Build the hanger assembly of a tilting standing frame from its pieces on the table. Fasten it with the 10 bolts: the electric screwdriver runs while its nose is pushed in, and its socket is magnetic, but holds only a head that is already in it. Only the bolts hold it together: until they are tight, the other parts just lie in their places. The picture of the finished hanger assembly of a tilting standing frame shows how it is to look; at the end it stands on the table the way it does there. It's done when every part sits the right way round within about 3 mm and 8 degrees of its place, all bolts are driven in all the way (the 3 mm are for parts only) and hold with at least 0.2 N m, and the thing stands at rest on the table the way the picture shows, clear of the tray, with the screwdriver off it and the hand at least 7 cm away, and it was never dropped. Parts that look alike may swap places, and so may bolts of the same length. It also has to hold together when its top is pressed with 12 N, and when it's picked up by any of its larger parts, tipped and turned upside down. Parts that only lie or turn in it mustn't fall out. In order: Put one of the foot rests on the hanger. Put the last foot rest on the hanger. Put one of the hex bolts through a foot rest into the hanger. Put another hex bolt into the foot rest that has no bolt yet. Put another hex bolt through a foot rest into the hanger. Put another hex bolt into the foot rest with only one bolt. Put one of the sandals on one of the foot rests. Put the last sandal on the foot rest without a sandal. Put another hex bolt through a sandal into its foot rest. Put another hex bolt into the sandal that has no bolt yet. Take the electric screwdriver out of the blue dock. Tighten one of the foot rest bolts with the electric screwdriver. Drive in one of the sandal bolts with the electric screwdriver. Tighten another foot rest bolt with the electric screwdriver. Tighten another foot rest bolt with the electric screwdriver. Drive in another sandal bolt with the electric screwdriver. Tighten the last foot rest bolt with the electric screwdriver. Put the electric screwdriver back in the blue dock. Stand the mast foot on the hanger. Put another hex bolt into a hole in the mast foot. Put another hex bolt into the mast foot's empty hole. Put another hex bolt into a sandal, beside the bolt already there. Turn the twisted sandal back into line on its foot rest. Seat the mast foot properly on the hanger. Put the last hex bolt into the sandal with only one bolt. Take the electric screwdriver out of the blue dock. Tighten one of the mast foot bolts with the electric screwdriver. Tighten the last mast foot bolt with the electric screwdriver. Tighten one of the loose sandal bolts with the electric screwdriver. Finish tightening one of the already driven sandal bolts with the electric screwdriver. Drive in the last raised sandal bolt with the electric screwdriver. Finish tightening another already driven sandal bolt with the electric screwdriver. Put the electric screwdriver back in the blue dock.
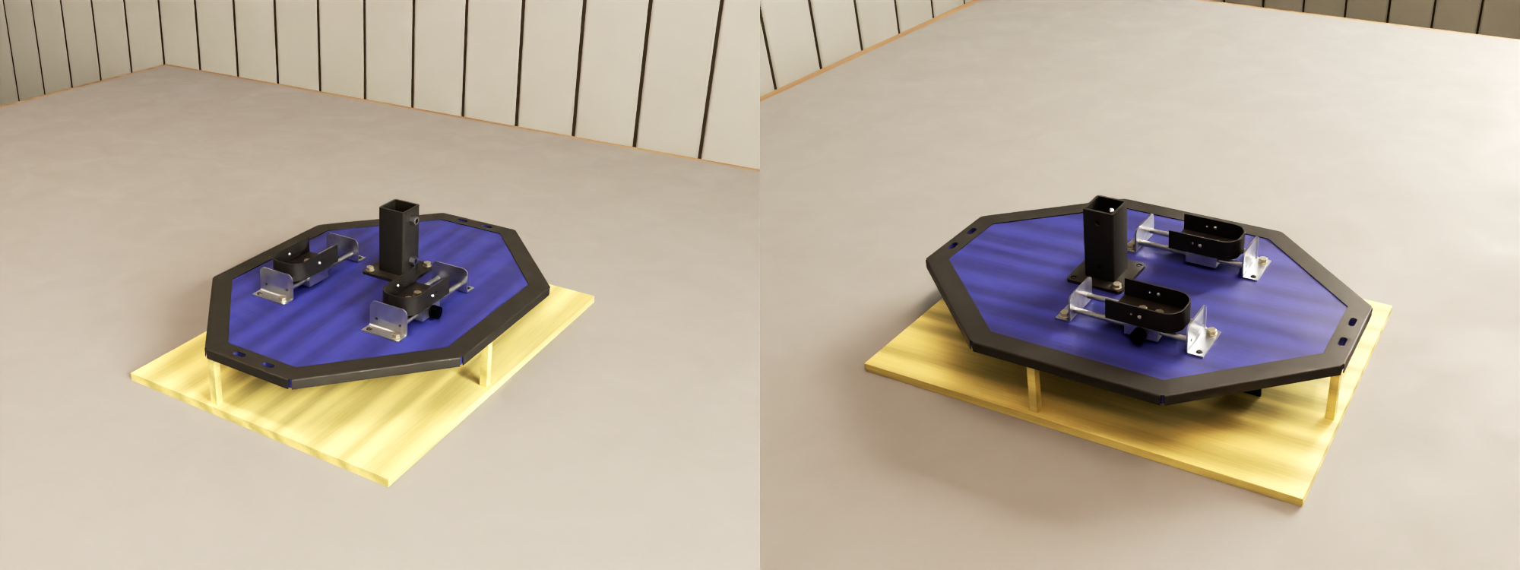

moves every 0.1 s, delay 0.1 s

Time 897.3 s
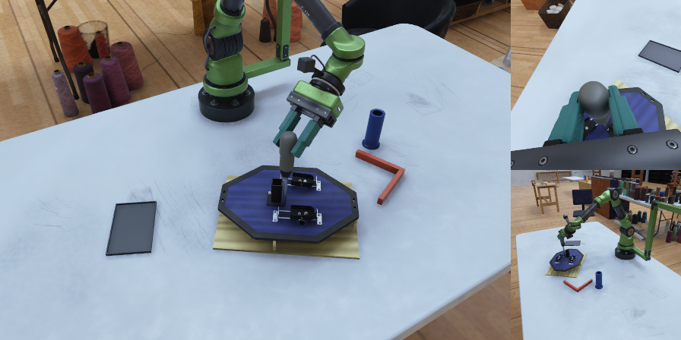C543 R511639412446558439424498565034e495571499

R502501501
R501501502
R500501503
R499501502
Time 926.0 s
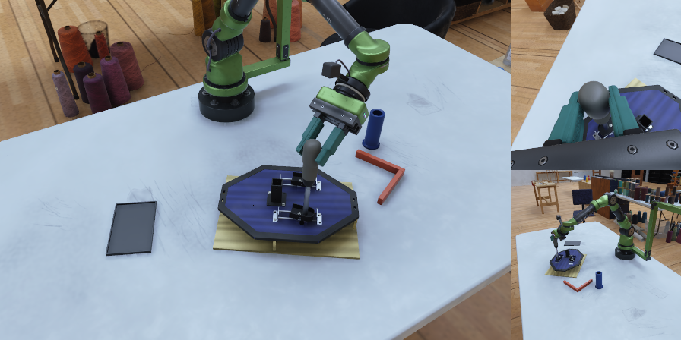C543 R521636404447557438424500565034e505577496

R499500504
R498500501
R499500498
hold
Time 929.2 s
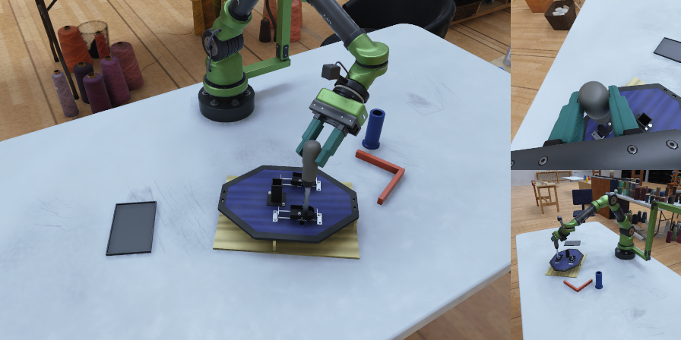C543 R521638405447557437424500565034e506577496

hold
R500506500
hold
hold
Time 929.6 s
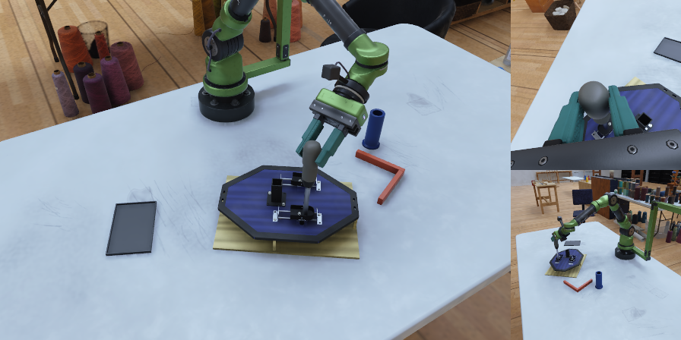C543 R521638404447557437424500565034e506577496

hold
hold
hold
hold
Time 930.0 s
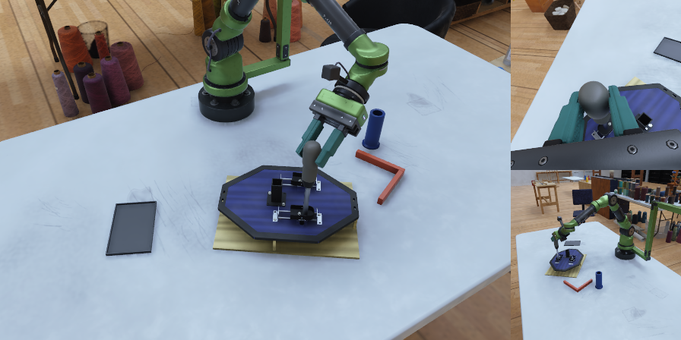C543 R521638404447557438424500565034e506577496

R500506501
hold
hold
hold
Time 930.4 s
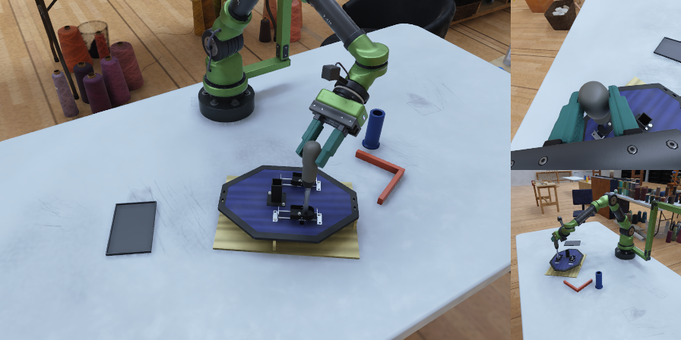C543 R521638405447557437424500565034e506577496

hold
hold
R500506500
hold
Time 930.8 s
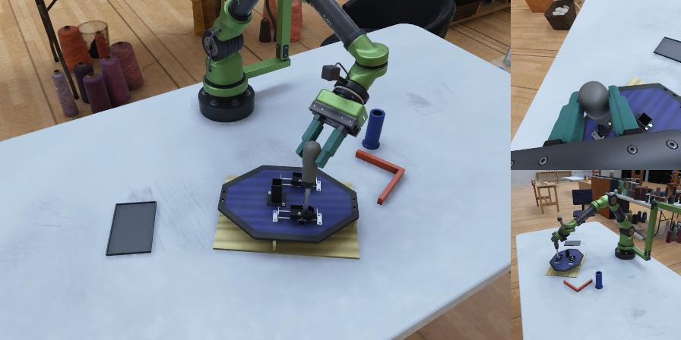C543 R521639405447557437424500565034e506577496

hold
hold
hold
Re512502508
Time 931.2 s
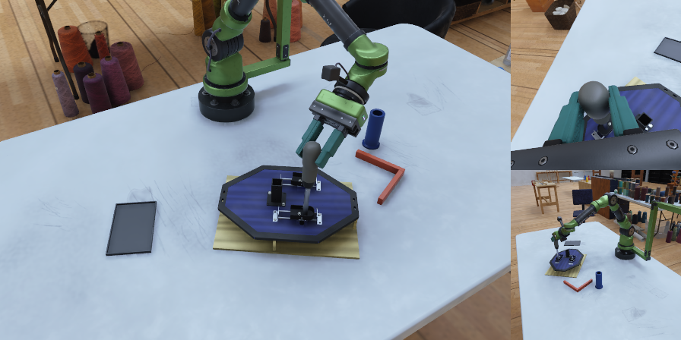C543 R521639404447557437424500565034e506577496

hold
hold
hold
hold
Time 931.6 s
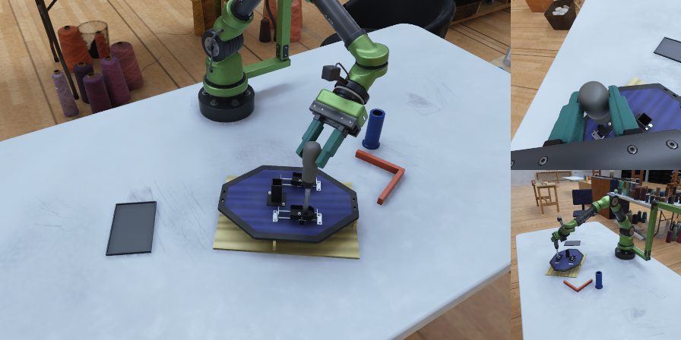C543 R521639404447557437424500565034e509577498

hold
hold
hold
hold
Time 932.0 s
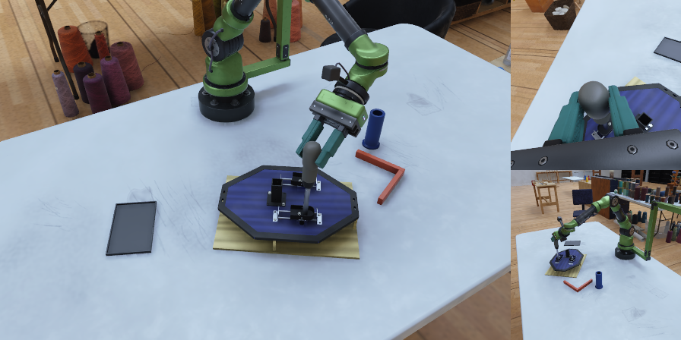C543 R521639404447557437424500565034e509577498

hold
hold
hold
hold
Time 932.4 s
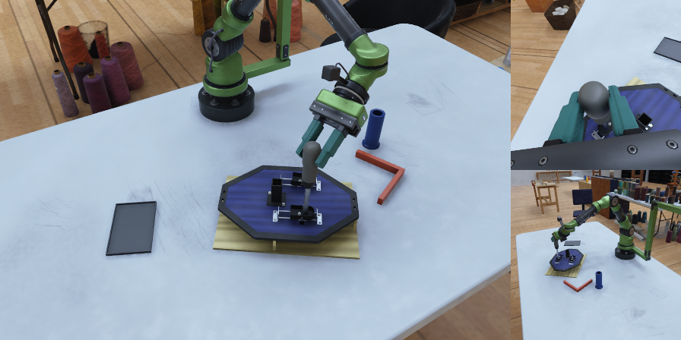C543 R521639404447557437424500565034e509577498

hold
hold
hold
hold
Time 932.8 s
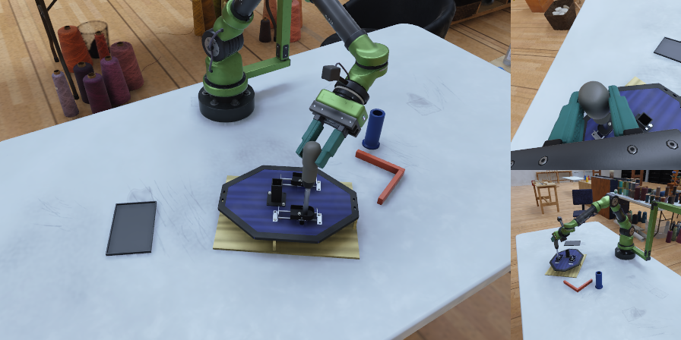C543 R521639404447557437424500565034e509577498

hold
hold
R500504501
R500497501
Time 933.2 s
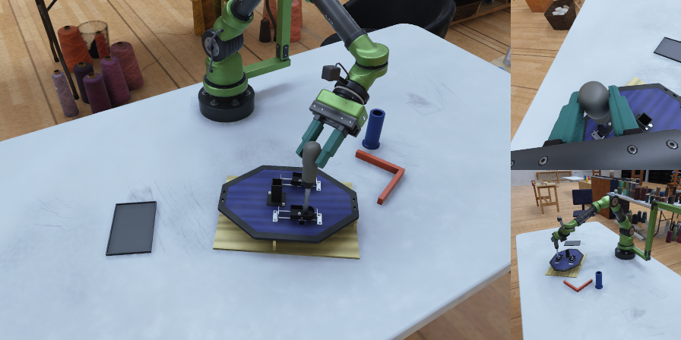C543 R521639404447557437424500565034e509577498

R500488501
R496482501
R492478500
R491492499
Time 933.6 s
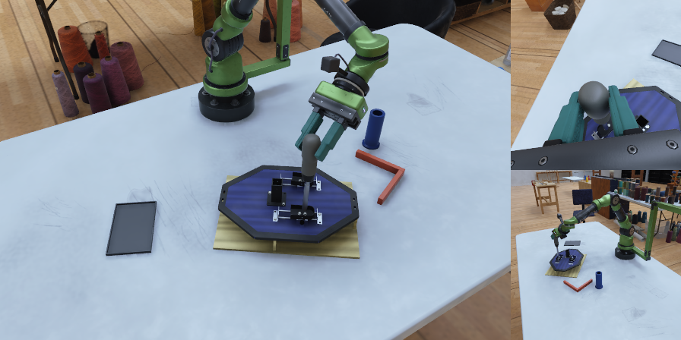C543 R520633405447558438424500565034e507576499

R494506499499500500500
R497508500
R499502500
hold
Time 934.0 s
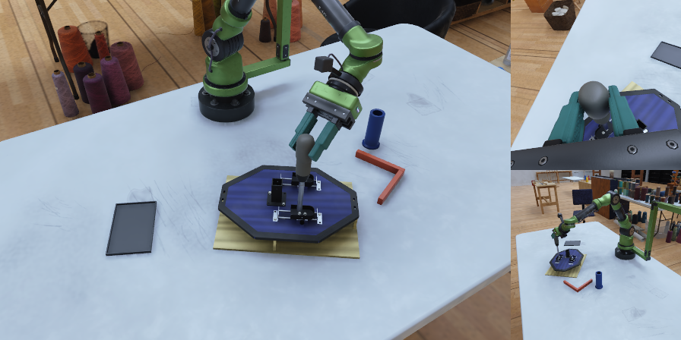C543 R518634405447557438424500565034e506575500

hold
hold
hold
hold
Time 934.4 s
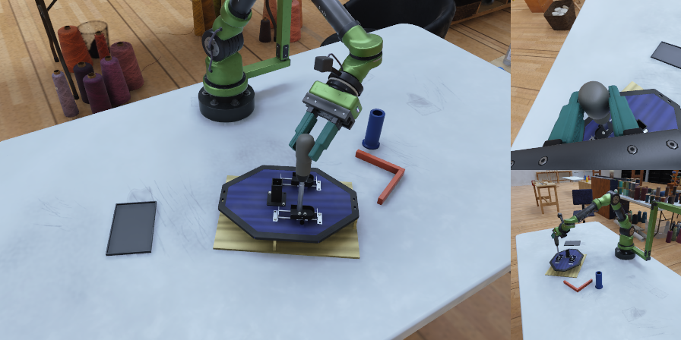C543 R518634404447558438424501565034e506575500

hold
hold
hold
hold
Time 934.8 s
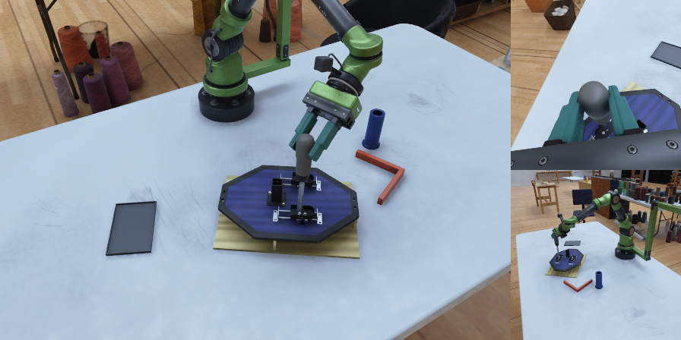C543 R518634404447558438424501565034e506575500

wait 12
R500500500
R501501500
R501503501
R501504500
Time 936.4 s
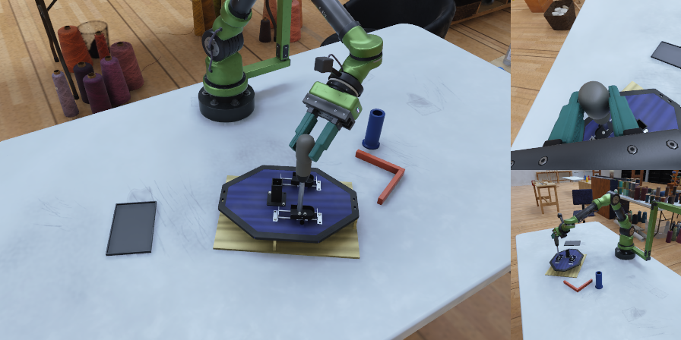C543 R518635404447558438424501565034e506575500

R500505500
R500504500
R499503500
R499502500
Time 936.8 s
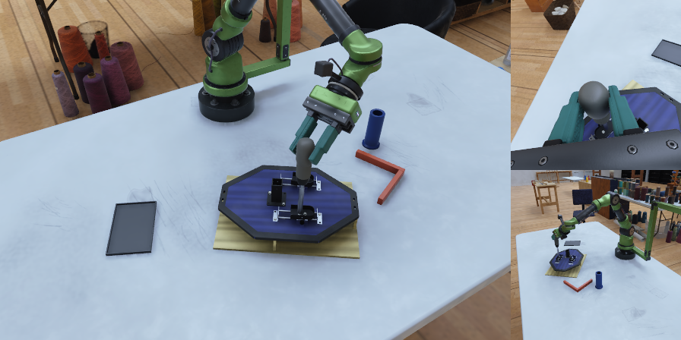C543 R518637404447557438424501565034e506575499

hold
R500500500
R501500499
hold
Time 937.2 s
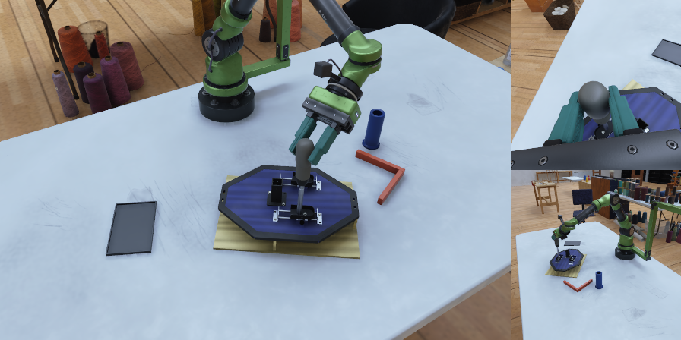C543 R518637404447557438424501565034e506575499

R501500500
R501500501
R501500502
hold
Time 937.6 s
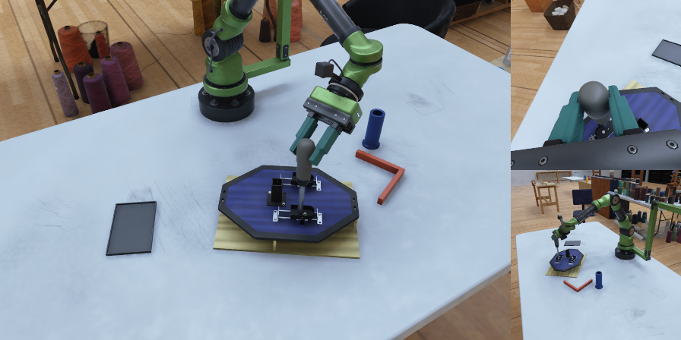C543 R518637404447557438424500565034e507576499

R500500501
R499500501
hold
R499500499
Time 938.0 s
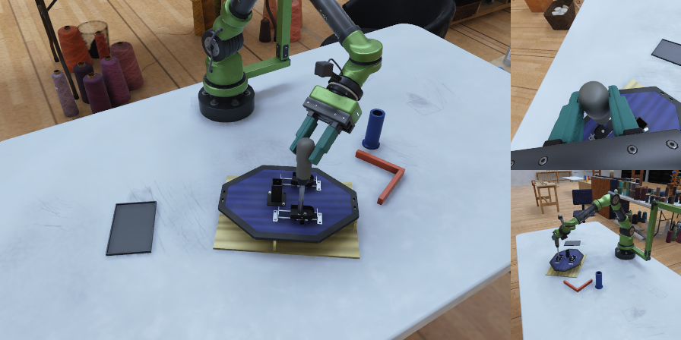C543 R518637405447557437424501565034e506575499

hold
R500500499
hold
hold
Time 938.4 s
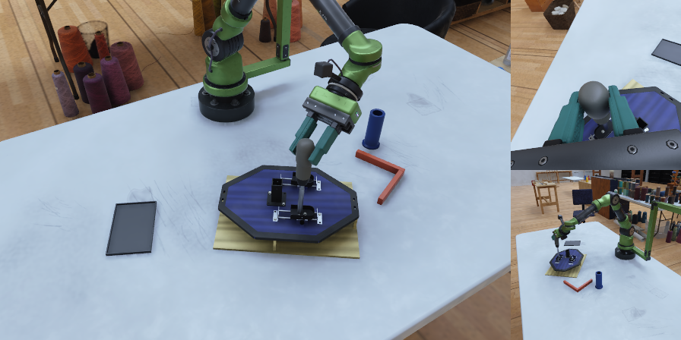C543 R518637405447558438424500565034e506575499

R500500501
hold
hold
R501501500
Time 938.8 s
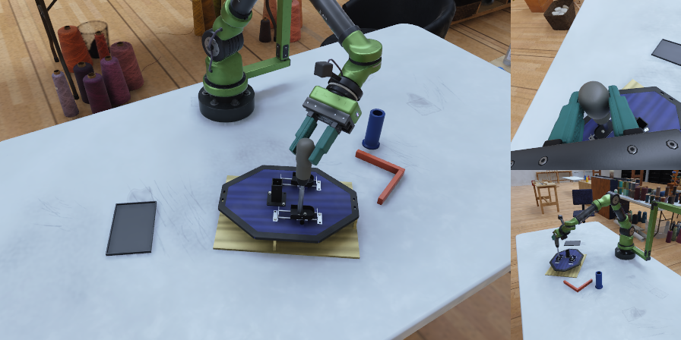C543 R518637405447557438424501565034e506575499

hold
hold
hold
hold
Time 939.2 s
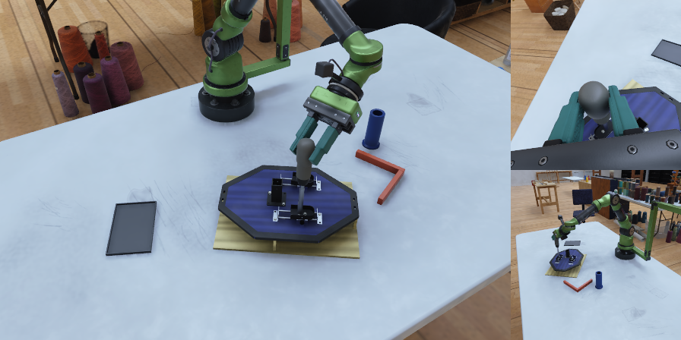C543 R518637405447557438424500565034e507576499

R500502500
R500504500
hold
hold
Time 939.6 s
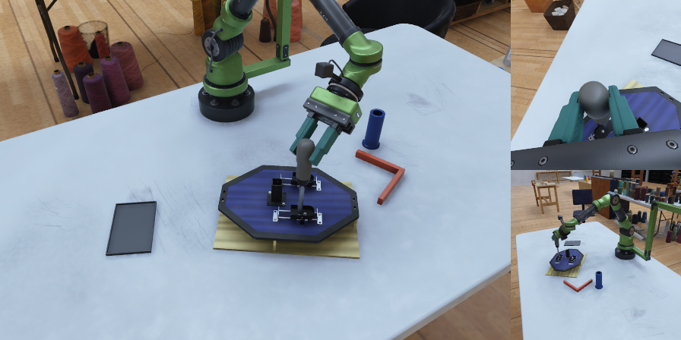C543 R518637405447557438424500565034e507576499

hold
hold
R500500499
R500499499
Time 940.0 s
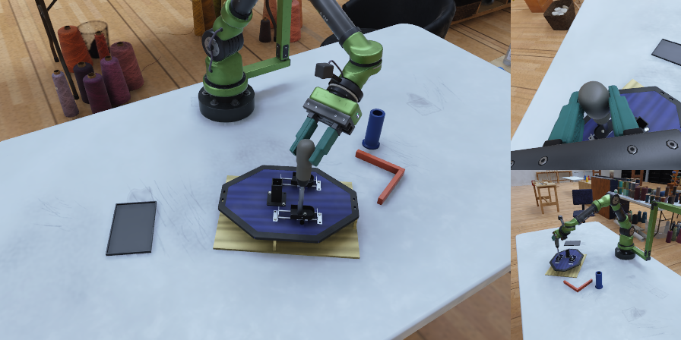C543 R518638405447557438424500565034e507576499

hold
hold
hold
R500499500
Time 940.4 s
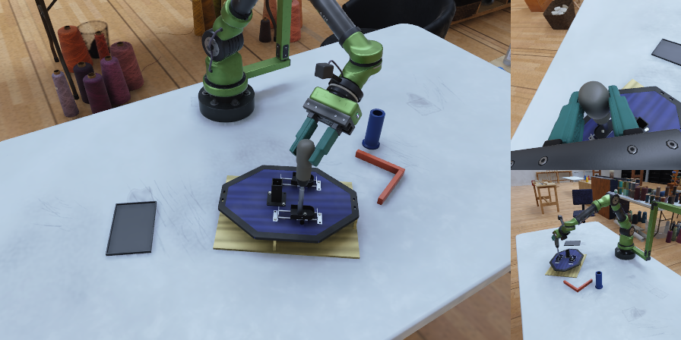C543 R518637405447557438424500565034e507576499

hold
hold
hold
hold
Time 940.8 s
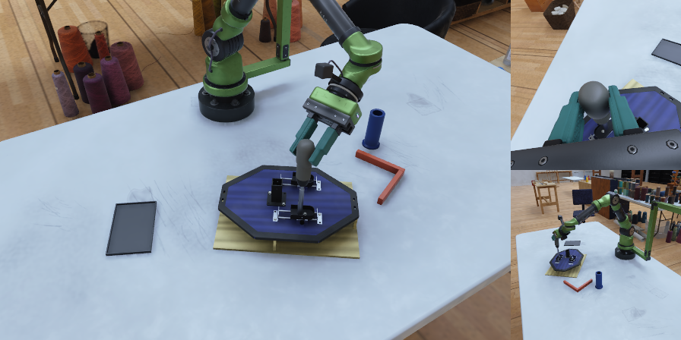C543 R518637405447557438424500565034e507576499

R500501500
R500504500
R500507500
R501507500
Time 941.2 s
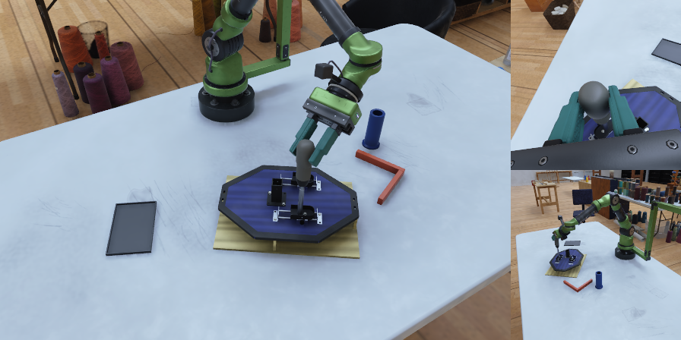C543 R518638405447557438424500565034e507576499

hold
hold
R500505500
hold
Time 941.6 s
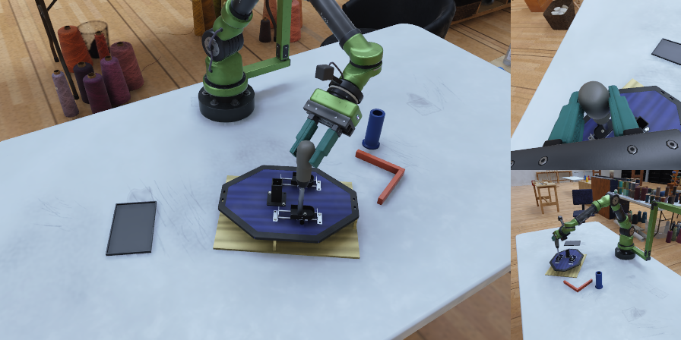C543 R518638405447557438424500565034e507576499

hold
R500505501
R500506501
R500506500
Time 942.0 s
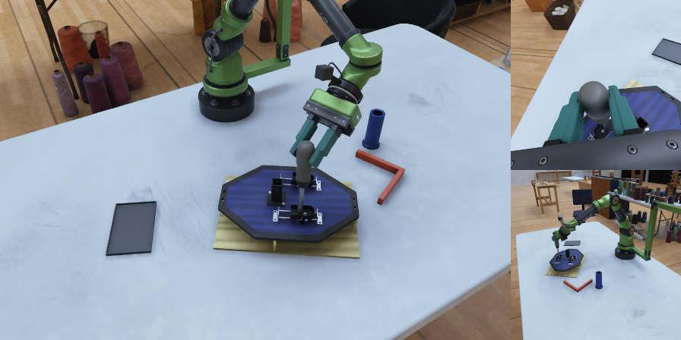C543 R518639405447557437424500565034e507576499

hold
hold
hold
hold
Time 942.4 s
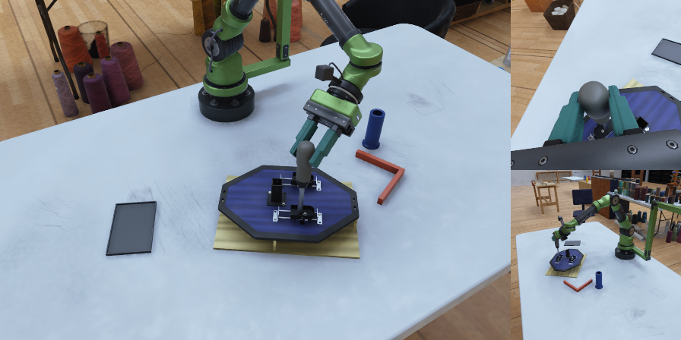C543 R518639405447557438424500565034e507576499

hold
hold
hold
hold
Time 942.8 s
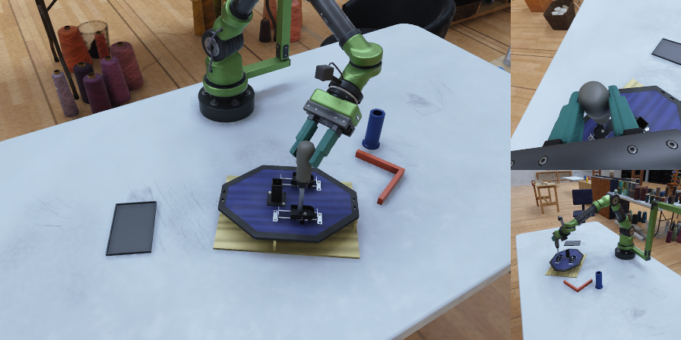C543 R518639405447557438424500565034e507576499

hold
hold
hold
hold
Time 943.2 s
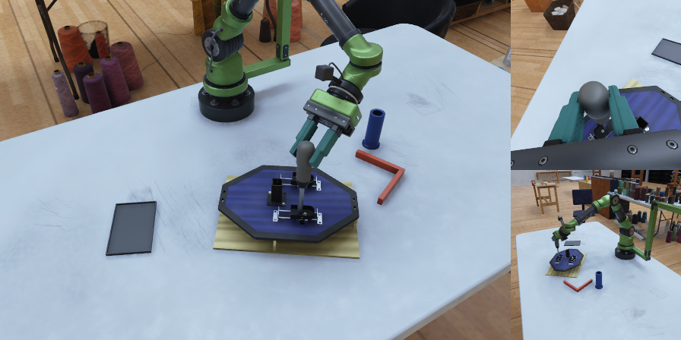C543 R518639405447557438424500565034e507576499

hold
hold
hold
hold
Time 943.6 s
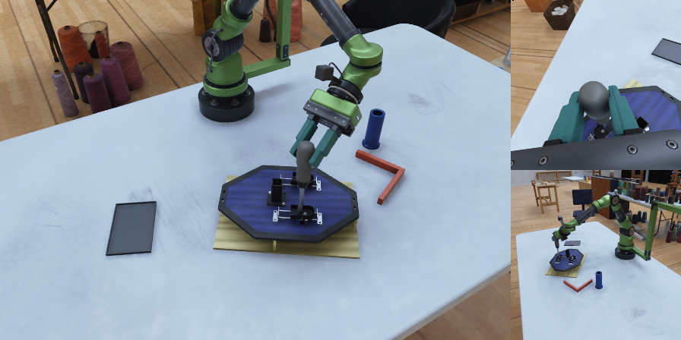C543 R518639405447557438424500565034e507576499

hold
hold
hold
hold
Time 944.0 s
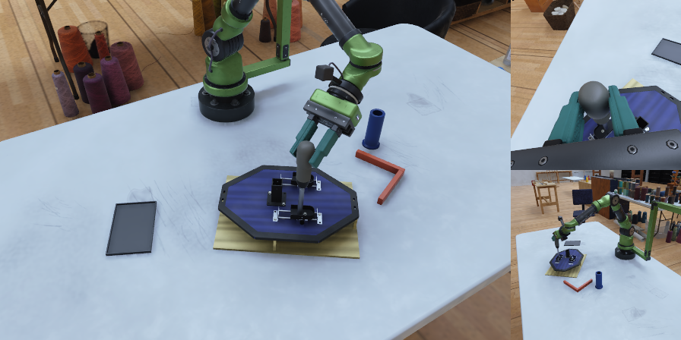C543 R518639405447557438424500565034e507576499

hold
hold
hold
hold
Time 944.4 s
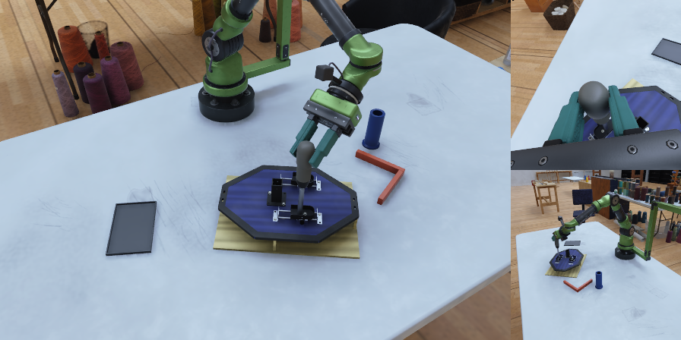C543 R518639405447557438424500565034e507576499

hold
hold
hold
hold
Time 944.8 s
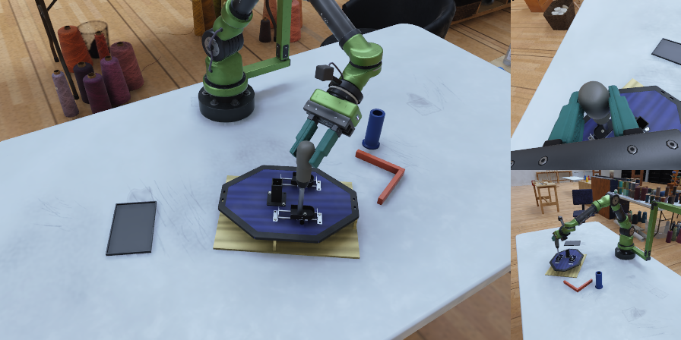C543 R518639405447557438424500565034e507576499

hold
hold
hold
hold
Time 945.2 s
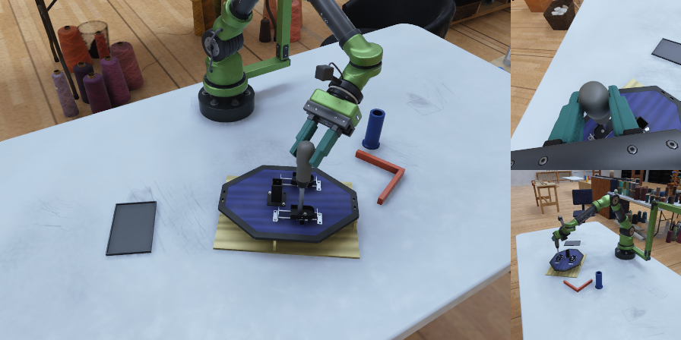C543 R518639405447557438424500565034e507576499

hold
hold
hold
hold
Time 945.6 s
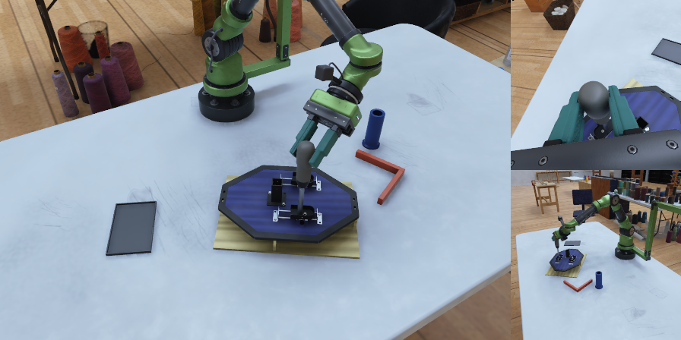C543 R518639405447557438424500565034e507576499

hold
hold
hold
hold
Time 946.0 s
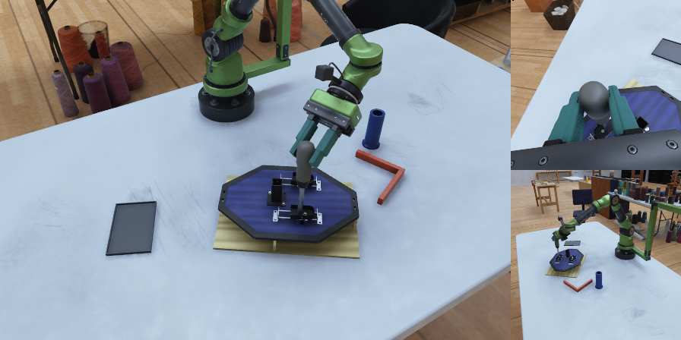C543 R518639405447557438424500565034e507576499

hold
hold
hold
hold
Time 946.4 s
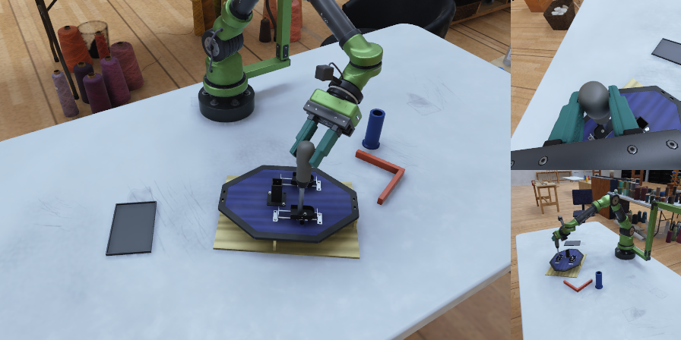C543 R518639405447557438424500565034e507576499

hold
hold
hold
hold
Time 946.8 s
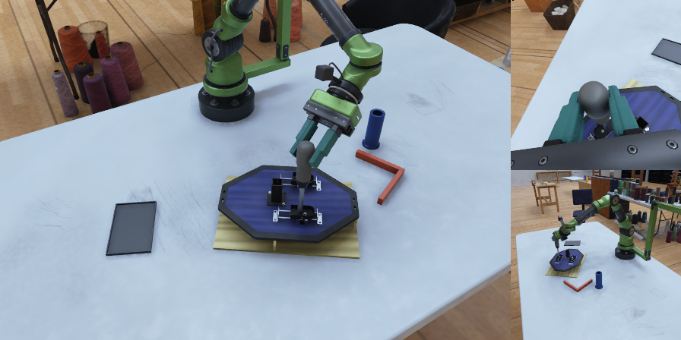C543 R518639405447557438424500565034e507576499

hold
hold
hold
hold
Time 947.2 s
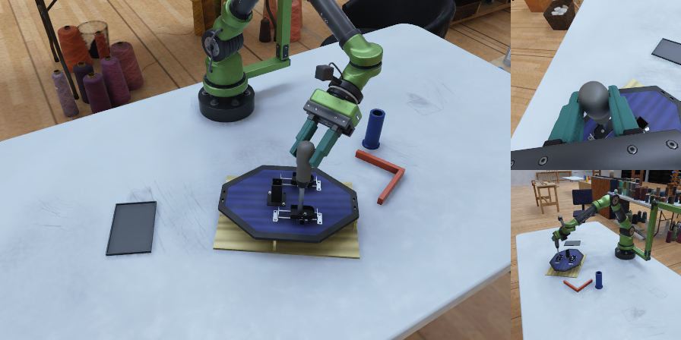C543 R518639405447557438424500565034e507576499

hold
hold
hold
hold
